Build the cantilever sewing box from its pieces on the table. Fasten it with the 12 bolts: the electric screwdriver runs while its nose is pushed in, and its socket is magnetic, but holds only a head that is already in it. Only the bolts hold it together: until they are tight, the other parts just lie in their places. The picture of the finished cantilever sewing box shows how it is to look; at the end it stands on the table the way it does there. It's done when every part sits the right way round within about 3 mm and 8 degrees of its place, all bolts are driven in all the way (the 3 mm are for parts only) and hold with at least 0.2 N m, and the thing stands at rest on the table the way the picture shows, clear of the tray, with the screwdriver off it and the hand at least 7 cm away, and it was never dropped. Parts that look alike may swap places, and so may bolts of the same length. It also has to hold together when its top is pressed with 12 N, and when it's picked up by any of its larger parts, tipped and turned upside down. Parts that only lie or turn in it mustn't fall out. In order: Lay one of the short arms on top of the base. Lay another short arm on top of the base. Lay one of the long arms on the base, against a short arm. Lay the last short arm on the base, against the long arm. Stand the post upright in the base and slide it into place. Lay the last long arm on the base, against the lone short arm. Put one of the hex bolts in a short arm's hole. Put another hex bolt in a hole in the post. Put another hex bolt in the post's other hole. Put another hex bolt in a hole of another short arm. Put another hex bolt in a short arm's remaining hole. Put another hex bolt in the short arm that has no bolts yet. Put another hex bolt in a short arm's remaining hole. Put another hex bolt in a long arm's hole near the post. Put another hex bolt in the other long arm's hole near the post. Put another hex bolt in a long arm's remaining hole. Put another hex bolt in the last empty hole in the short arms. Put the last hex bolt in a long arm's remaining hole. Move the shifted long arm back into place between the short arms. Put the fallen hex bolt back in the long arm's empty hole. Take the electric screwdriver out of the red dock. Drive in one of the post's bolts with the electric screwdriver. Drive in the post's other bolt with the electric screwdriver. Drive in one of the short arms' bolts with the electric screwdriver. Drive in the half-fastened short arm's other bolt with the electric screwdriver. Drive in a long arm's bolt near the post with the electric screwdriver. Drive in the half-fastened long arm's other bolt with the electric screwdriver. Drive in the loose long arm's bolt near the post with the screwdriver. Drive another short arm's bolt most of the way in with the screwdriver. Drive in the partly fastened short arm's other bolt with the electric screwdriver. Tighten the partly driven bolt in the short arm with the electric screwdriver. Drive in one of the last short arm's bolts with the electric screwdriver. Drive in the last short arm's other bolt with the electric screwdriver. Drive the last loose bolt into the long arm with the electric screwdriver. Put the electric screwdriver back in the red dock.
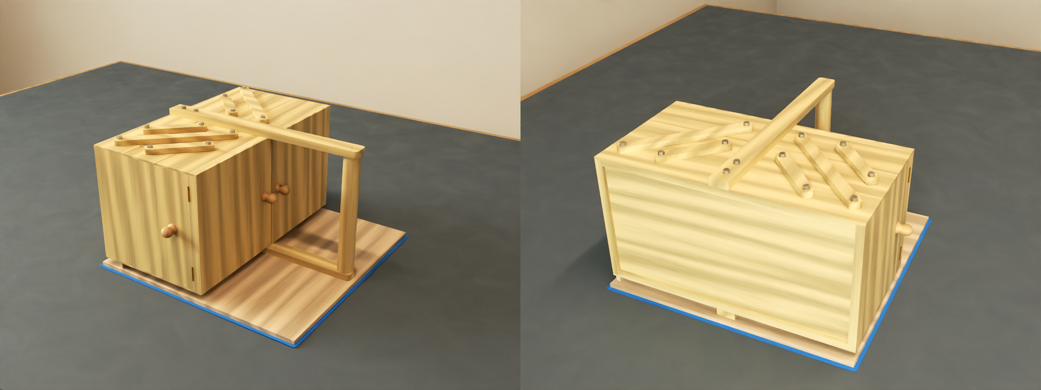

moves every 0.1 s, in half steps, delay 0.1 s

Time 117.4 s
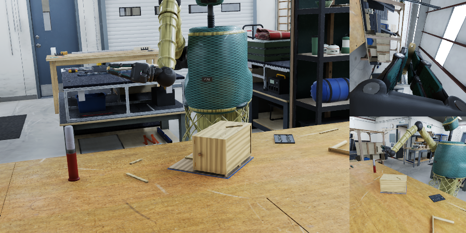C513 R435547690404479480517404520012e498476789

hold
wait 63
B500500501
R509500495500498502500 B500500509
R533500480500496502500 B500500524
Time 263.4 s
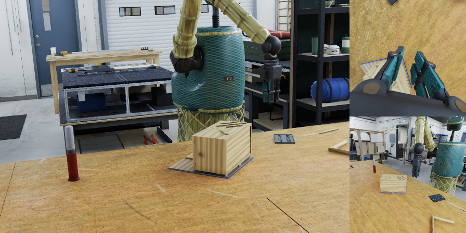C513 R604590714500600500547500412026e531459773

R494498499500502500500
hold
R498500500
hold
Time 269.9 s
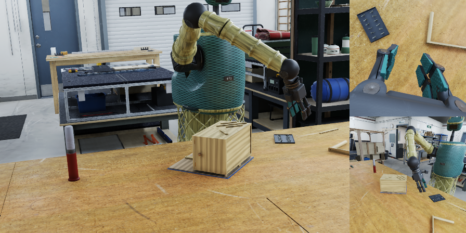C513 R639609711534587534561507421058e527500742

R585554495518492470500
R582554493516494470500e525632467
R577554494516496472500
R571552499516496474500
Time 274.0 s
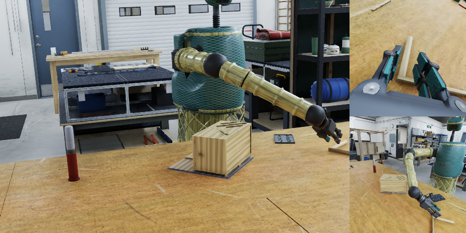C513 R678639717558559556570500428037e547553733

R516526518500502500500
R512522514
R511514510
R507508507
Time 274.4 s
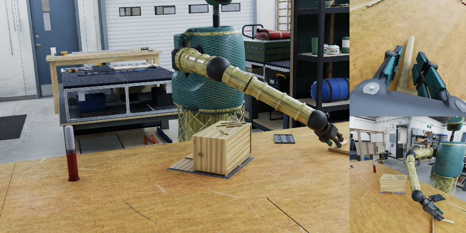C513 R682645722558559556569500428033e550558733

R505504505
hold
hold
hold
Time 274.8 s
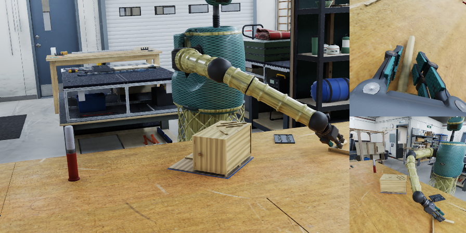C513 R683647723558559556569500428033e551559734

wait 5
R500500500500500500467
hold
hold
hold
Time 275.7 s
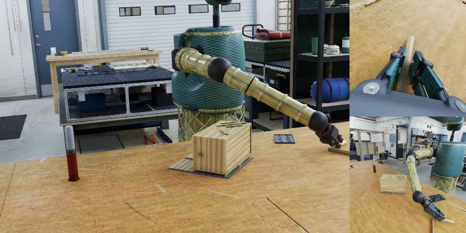C513 R683647722558559556569500428018e551559734

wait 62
R500498500
R500496500
R502492500
R496484499
R488474500498498500500
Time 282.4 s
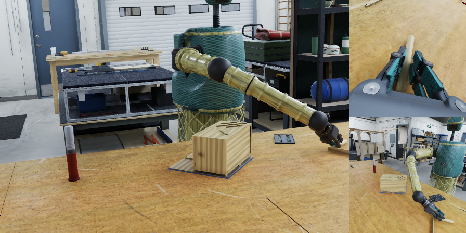C513 R683646722558559556569500428018e551558734

R472466498496498497500
R456462500494496497500e447466487
R438458496492496497500
R426456496492494499500
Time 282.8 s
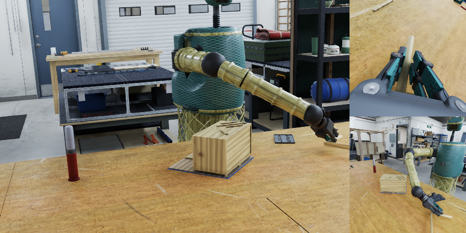C513 R676639722558560555570497429018e544552732

R416454495490494499500
R412458496490492501500e416444493
R408458494488492500500
R406458492488494502500
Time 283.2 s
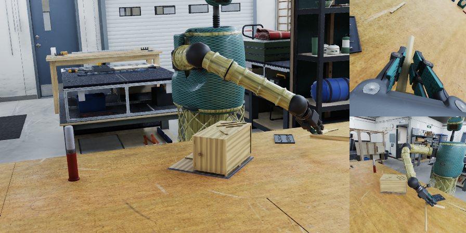C513 R658629721557563552573491432018e527540730

R406460494487494504500
R406456496485494504500e422438514
R406458496485494506500
R406458496485494508500
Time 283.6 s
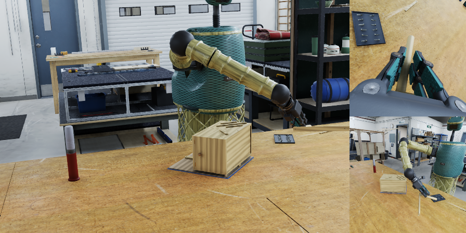C513 R638621720554570547575485436018e510526731

R406454494483494508500e432428527
R406456494483494510500
R406456492480496512500e437428536
R406458492480496514500
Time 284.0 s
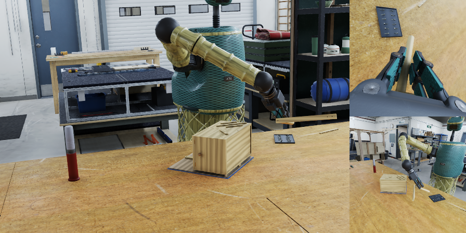C513 R618611719548578540578482441018e494512737

R408460494480496514500
R410460496480496515500
R408460496478498517500e455426553
R406458496478498517500
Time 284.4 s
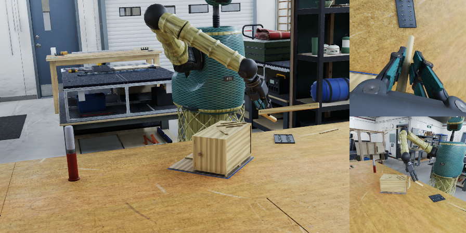C513 R598603718540587528581480445018e482496747

R404458495477498519500
R404456495477498521500
R406456496475498521500e472424571
R408458496475500523500
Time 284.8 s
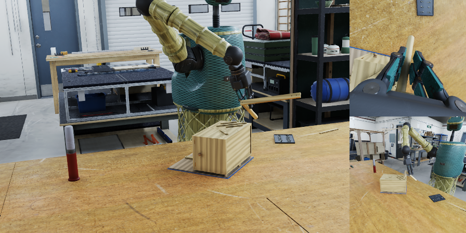C513 R578594717529595513584481449018e472480760

R406462494475500525500e490426575
R408466492473500525500
R411474490473502525500e509430572
R410482492472502527500e521432567
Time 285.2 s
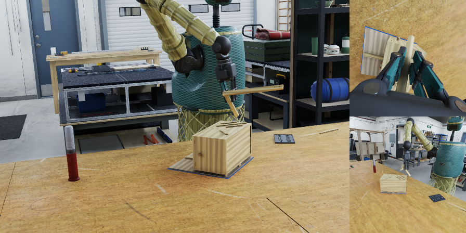C513 R558587716514599494587485452018e468465776

R414500493472502527500
R418518495475504525500e556444550
R424534496477504523500
R428548495477502521500
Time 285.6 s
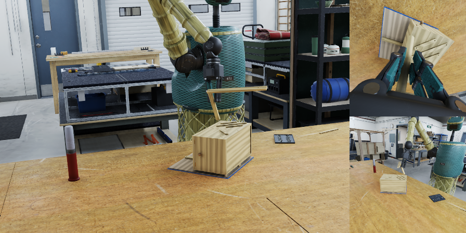C513 R540588715497597475588491453018e474453788

R435562491477502521500e633466501
R439570490477504521500
R444570493479504519500e655500474
R454564500484502516500e572524457
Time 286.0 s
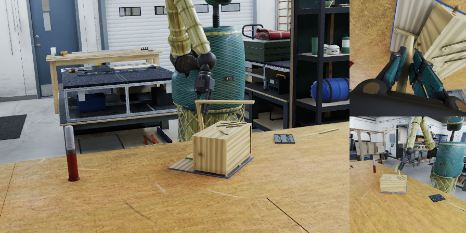C513 R526602713483590461588496452018e500446789

R457560502484502514500e486544438
R460562501484502512500e447556428
R470556498487502510500
R480546497491502507500
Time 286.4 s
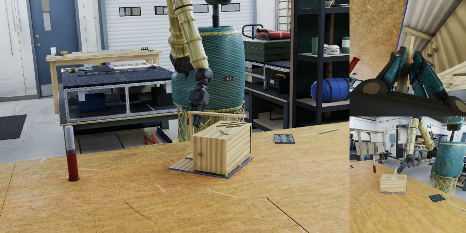C513 R517615713474584452587499451018e504454777

R490532499493500505500
R492520499
R496510499
hold
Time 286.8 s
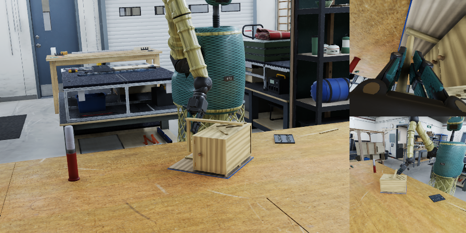C513 R515621713471581449587500451018e500462769

hold
hold
R500500500
hold
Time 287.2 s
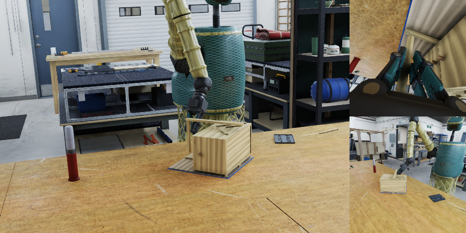C513 R515622713471581449587500451018e500462769

hold
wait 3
R500502500
R500504500
R500506500
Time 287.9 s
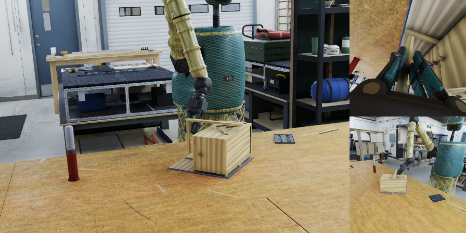C513 R515622713471581449587500451018e500462768

R500508500
R500510502
R500510502
R500510500
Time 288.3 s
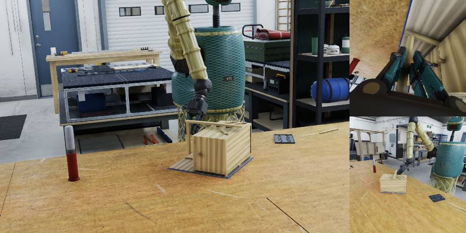C513 R515624713471581449587500451018e499464767

R500510500
R500508500
R500506500
R500504502
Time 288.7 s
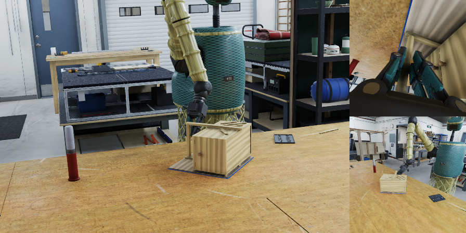C513 R515626713471581449587500451018e498466765

R502504502
hold
R502504500
R500504500
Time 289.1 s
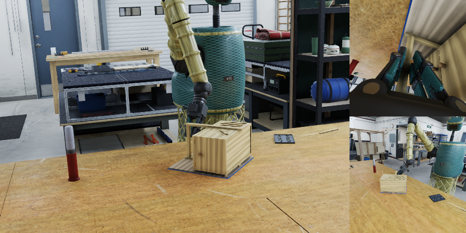C513 R515627713471581449587500451018e498467764

R500504500
R500504500
R500498500
hold
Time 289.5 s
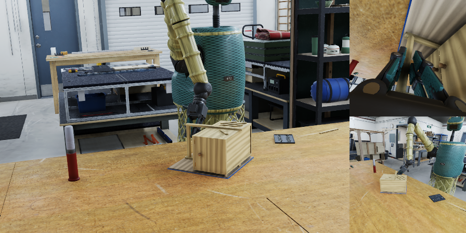C513 R515627713471581448587500451018e498468764

R500500500
hold
hold
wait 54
R500500500500500500517
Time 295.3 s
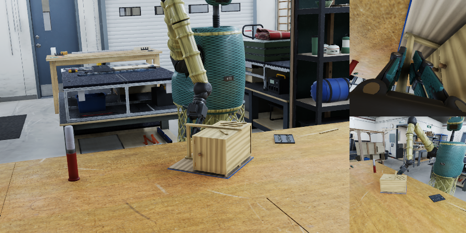C513 R515627713471581449587500451018e498467764

hold
hold
hold
R502498502
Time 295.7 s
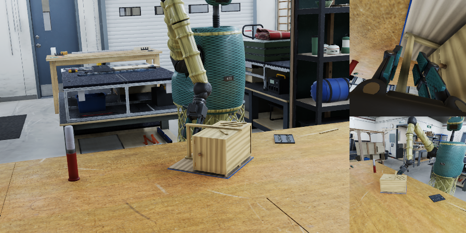C513 R515628713471581449587500451035e498467764

R503492506
R507482511
R510468519
R513458526
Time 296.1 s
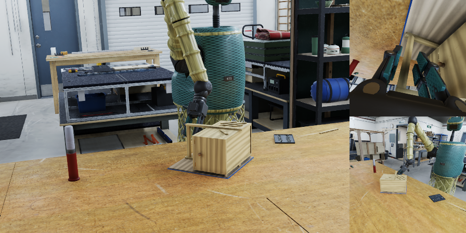C513 R516625714471581449587500451035e498466765

R512464520
R505478509
R502480498502504500500
R503468496501506496500e510472532
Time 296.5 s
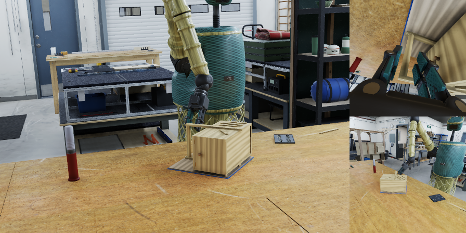C513 R517619718471581449587500451035e499460771

R504456497501508492500
R505454495501512490500
R506458489502520486500
R508466487502524482500
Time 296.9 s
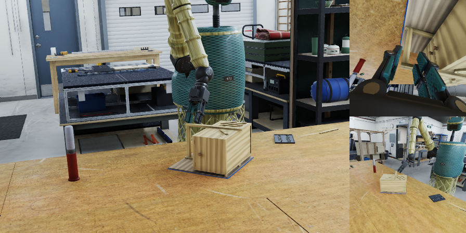C513 R518610716472583452583495444035e499453779

R510472485503528478500
R510478483503530478500
R508484483505530480500
R508488485505530480505
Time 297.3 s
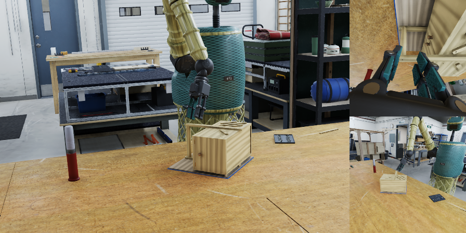C513 R520604713476588459568485428035e496450784

R510488485505530480500
R510488485505530480500
R510488485505532480500e452514494
R508488489506532483500
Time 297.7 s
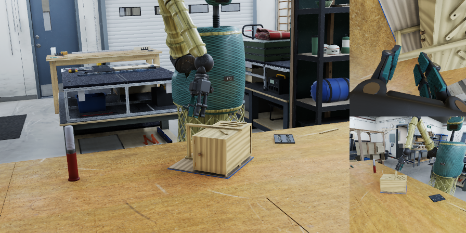C513 R522602710481592467547479414040e489451784

R508488487506532483500
R510486487506532485500
R510486485506532485500e465518493
R506488485506532485500
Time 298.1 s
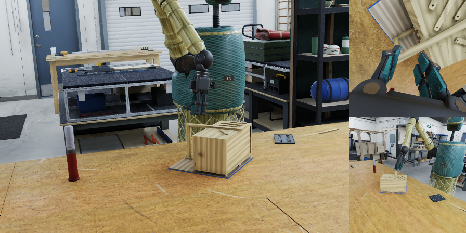C513 R524599707485596476522479405040e481454783

R506488487508532485500
R508486487508534487500
R512486487508534489500e481516489
R512486487510534489500
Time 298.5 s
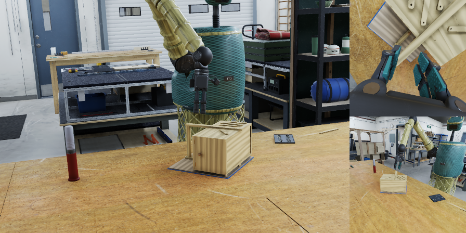C513 R525596704490598484495483401040e475457782

R510486485510534489500
R508488485510534489500
R510486485510532489500
R510486487509530491500e491512491
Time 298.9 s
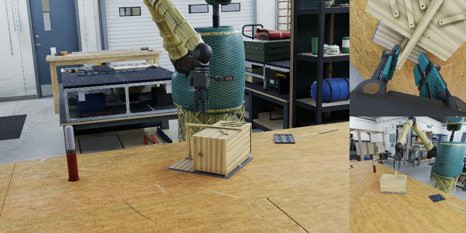C513 R527594701495600493470492405040e472460779

R508490489509526493500
R505494491507520495500e513500494
R505496493504514497500e525490497
R504496499502508498500
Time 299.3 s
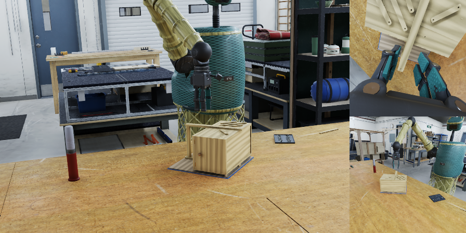C513 R528592698500600499453499412040e473462777

R502496500500504500500e516492502
hold
hold
hold
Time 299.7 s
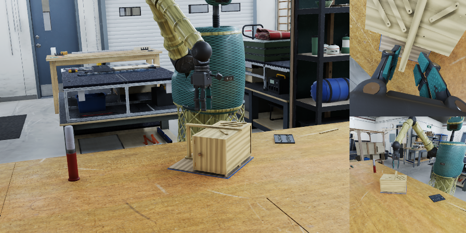C513 R529591698500600500451500413040e476460778

hold
hold
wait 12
R500502500
R500512500
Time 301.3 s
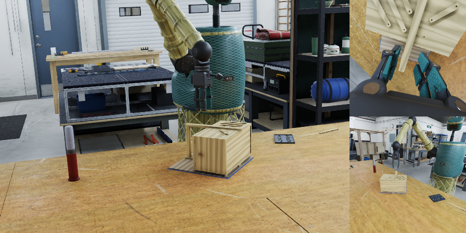C513 R529591698500600500451500413040e476460778

R502526500500500500492
R502542500e537504483
R502554500500500500492
R504554503e536512474
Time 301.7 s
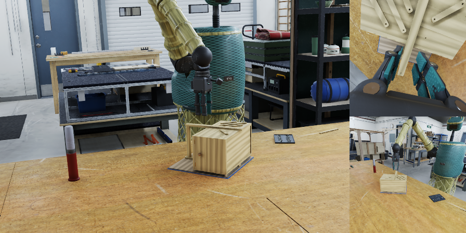C513 R529598698500600500451500413028e480461775

R504548503e535508476
R500538502e537504483
R500526502
R502516502
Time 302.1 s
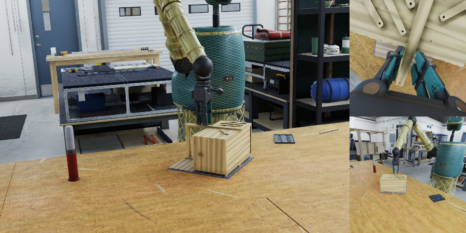C513 R529608698500600500451500413028e487463770

R500508500
hold
hold
hold
hold
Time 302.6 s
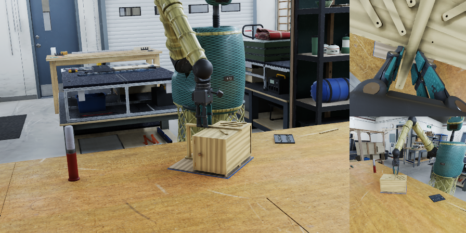C513 R529610698500600500451500413028e489464769

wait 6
R502500498
hold
hold
hold
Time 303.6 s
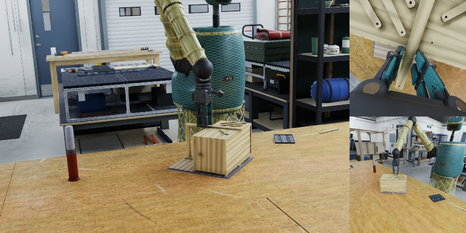C513 R529610698500600500451500413028e489464769

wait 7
R500500500500500500472
hold
hold
hold
hold
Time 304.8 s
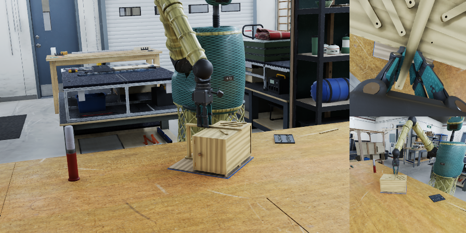C513 R529610698500600500451500413020e489464769

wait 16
R502498500
R500496502
R496494503
R490494503500502500500
R488496502500504500500
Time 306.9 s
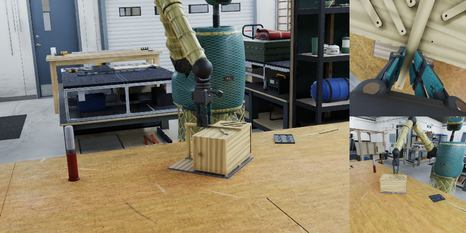C513 R529609698500600500451500413020e488463769

R488498502500504500500
R492500501
R498500500500502500500
R500500500
